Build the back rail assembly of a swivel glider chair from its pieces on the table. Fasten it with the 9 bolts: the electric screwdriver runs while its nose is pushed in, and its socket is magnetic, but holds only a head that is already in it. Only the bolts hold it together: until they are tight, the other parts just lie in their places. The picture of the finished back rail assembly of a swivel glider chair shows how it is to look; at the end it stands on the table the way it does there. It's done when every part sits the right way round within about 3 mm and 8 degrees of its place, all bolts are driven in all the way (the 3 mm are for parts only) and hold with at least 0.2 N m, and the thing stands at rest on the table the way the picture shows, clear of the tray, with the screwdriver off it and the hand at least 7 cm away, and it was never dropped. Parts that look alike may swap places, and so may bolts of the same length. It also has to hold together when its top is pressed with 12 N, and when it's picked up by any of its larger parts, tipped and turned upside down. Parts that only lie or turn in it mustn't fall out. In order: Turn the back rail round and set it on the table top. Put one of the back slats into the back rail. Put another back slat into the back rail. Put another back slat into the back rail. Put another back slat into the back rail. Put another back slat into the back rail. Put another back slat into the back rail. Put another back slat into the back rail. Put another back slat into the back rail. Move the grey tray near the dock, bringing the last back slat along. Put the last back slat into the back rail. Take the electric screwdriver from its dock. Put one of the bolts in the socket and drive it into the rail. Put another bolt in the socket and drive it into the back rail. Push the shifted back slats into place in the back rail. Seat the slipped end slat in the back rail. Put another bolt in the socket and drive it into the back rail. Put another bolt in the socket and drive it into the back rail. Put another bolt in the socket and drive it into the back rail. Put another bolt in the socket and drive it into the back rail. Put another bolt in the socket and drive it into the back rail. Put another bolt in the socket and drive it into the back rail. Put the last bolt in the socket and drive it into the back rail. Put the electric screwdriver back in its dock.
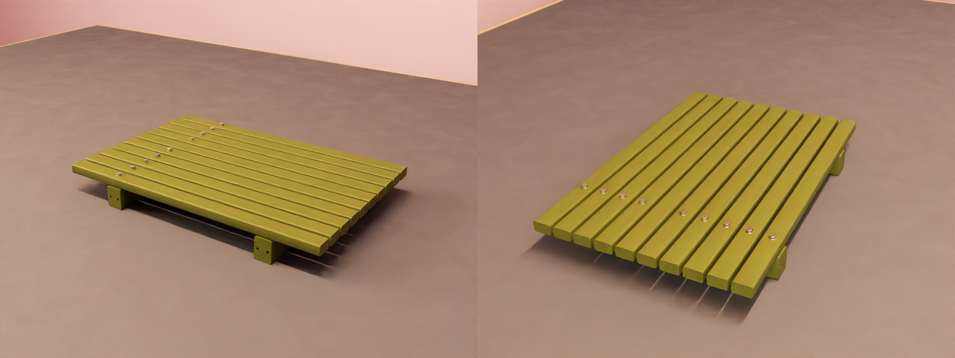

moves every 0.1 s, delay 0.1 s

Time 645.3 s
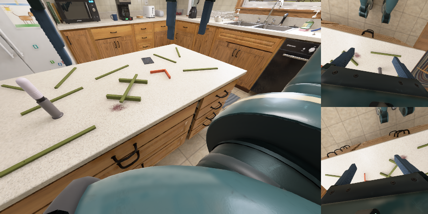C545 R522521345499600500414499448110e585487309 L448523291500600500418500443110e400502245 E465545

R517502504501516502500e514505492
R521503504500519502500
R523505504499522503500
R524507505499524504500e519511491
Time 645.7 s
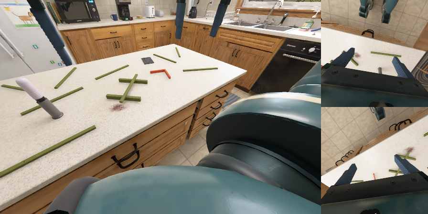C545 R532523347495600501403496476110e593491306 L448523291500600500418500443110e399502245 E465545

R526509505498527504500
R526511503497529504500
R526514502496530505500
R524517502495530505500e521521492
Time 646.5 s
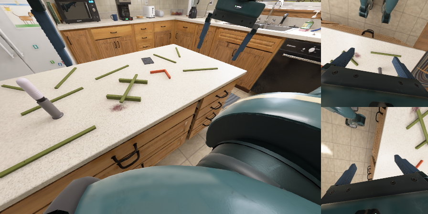C545 R550537349479598497423486562110e610510300 L448523291500600500418500443110e399502245 E465545

R502528498488530504500e510533505
R496529497487529503500e507532507
R491528497487528503500e505531510
R485527496487527501500e501530513
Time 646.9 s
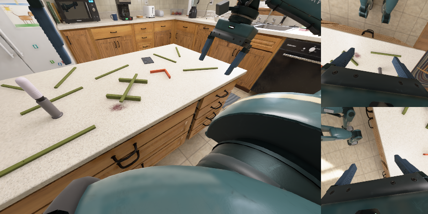C545 R549549348470595490457496590110e613524303 L448523291500600500418500443110e400502245 E465545

R480525495486525500500e497528516
R476523494486523498500e493527519
R473519494488522497500e490522520
R471518492489521495500
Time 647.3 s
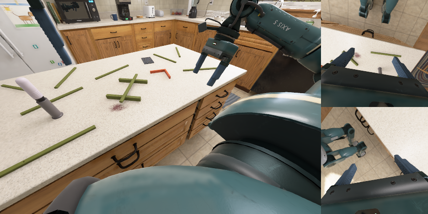C545 R539558346467593483491515598110e611534310 L448522291500600500418500443110e400501245 E465545

R471514491490520494500e486514522
R471511490491519493500e484508521
R471509490493518492500e483503521
R473508490495517491500e482499520 Le500501500
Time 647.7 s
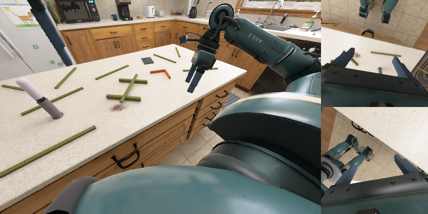C545 R528565342470593479518527595110e606540317 L448524291500600500418500443110e399503245 E465545

R476506490497517491500
R476501489498519489500e479490520
R475498488500521487500e478482520 Le501499499
R481502491501518489500e482484514
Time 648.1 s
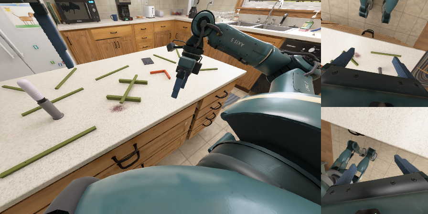C545 R518568338479596482543526586110e598541325 L448524291500600500418500443110e399503245 E465545

R488501493502517490500
R490499494504515491500e486484509
R492501495504513492500
R494500497504513493500e490484505
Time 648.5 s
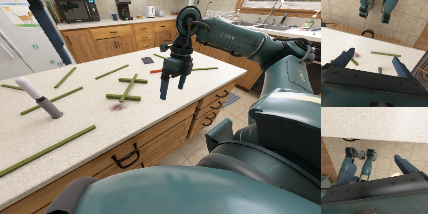C545 R512566335490599490567514573110e590531332 L448522291500600500418500443110e400501245 E465545

R496500498504512494500
R497500498504510496500e493487502
R498500498504508496500
R499499499504507497500e495490501
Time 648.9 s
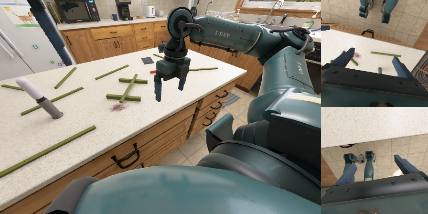C545 R511567334496600496577505563110e587527333 L448523291500600500418500443110e400502245 E465545

R499500500503506498500
R499500500502504498500
hold
hold
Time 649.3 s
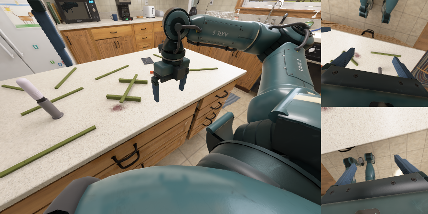C545 R510568334500600501582500557110e585524333 L448523291500600500418500443110e399502245 E465545

hold
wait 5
R500500500500500500490 L498502499500497500494
L493506495500486500500e495493485
R500500500500500500481e501497498 L488511491500476500487e492485471
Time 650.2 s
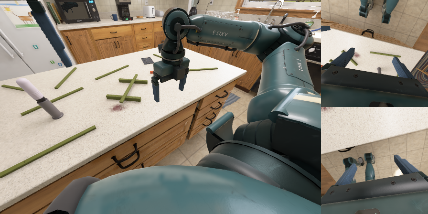C545 R510567334500600501582500557104e585524333 L447524291500600500420500440110e399502244 E465545

L484514488500470500500e492480463
R500499500500500500488 L483515487500468500480e493482462
L483516487500467500500
R500499500500501500488 L483516487500466500487e491499475
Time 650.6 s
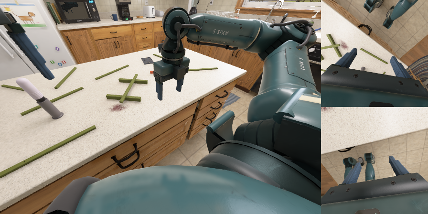C545 R511567334500600500582500557079e585523333 L441530286500600500455500411092e396494231 E465545

L483516488500466500500
R500499500500500500488 L484516489500467500493
L484516488500467500500e492502479
R500500500500500500488 L484516487500467500493
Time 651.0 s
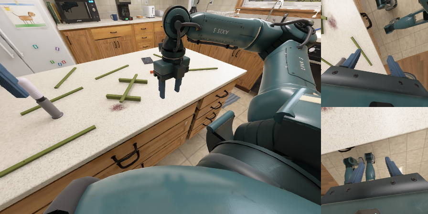C545 R511567334500600500582500557058e585523333 L433537280500600500509500400077e391495219 E465545

L484516487500467500500
R501500499500500500490 L483516487500467500493
L483516487500466500500e494504479
L483516488500466500493
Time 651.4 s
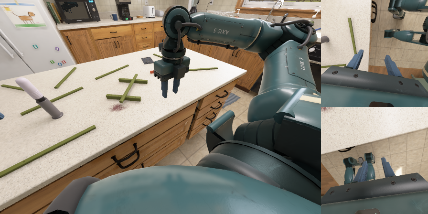C545 R511567334500600500582500557040e585523333 L426545275500600500556500417063e388497210 E465545

L484517489500467500500
L484517489500467500493e496505481
L483516488500467500500
L483516488500466500493
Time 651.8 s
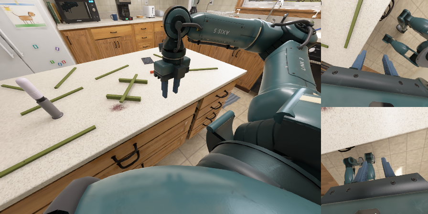C545 R511567334500600500582500557040e585523333 L419551271501600500586500449048e386499204 E465545

L483516488500466500500
L483516487500467501500e497507482
L483515487500467501500
L483515488500466500500
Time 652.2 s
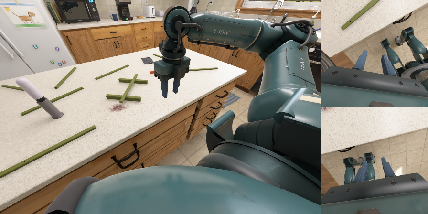C545 R511567334499600500582500557040e585523333 L411559264500600501600500502041e384504194 E465545

L483516488500466500500e495517485
L484515488499468500503
L486513489499471500500
L488510491500477500496
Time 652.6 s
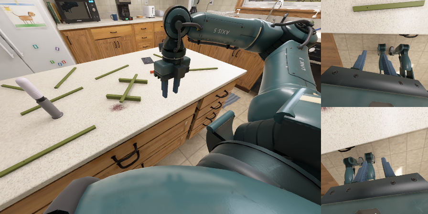C545 R511566334500600500582500557040e585523333 L404565259501600500588500548044e382510187 E465545

L494506495500488500500
hold
L500500500
hold
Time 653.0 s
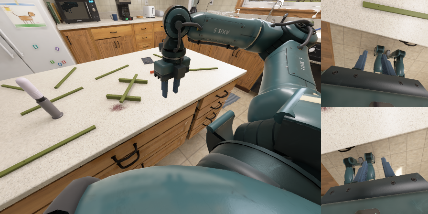C545 R511567334500600500582500557040e585523333 L402566258501600500582499557040e382512185 E465545

hold
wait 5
E510500
E535500
E568500
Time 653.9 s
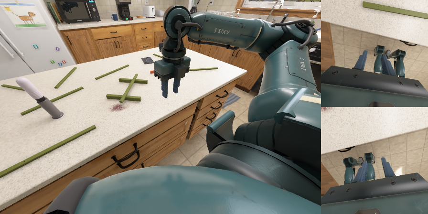C545 R513567334500600500583500555040e587523331 L403566260501600500583499555040e381512188 E466545

E596500
E609500
E601500
E575500
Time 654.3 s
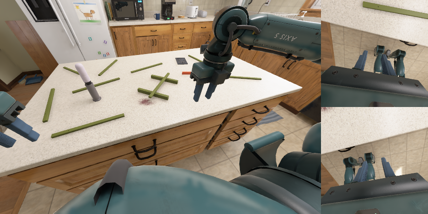C545 R545567325500600500597500525040e615523298 L417566290501600500597500526040e373512229 E485545

hold
hold
hold
hold
